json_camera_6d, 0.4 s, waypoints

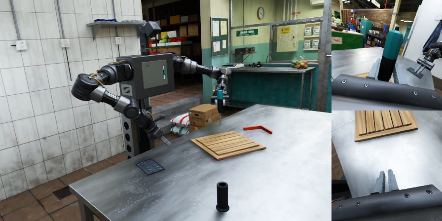R 9 175 1335, 64 67 39, 37 17 -91, 10. L 322 -41 1468, -19 26 -95, -98 2 20, 32. Base. Camera 588, -7 -97 -25
{"right": {"position": [0.009, 0.175, 1.335], "rotation": [0.675, -0.725, 0.139, 0.372, 0.172, -0.912], "gripper": 0.010}, "left": {"position": [0.322, -0.041, 1.468], "rotation": [-0.070, -0.965, -0.253, -0.980, 0.019, 0.200], "gripper": 0.032}, "base": [0.000, 0.000, 0.000]}

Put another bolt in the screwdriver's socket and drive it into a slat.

{"right": {"position": [-0.099, 0.207, 1.275], "rotation": [0.883, -0.301, 0.360, 0.424, 0.184, -0.887], "gripper": 0.010}, "left": {"position": [0.397, -0.042, 1.518], "rotation": [-0.071, -0.965, -0.252, -0.980, 0.021, 0.199], "gripper": 0.000}, "base": [0.000, 0.000, 0.000]}
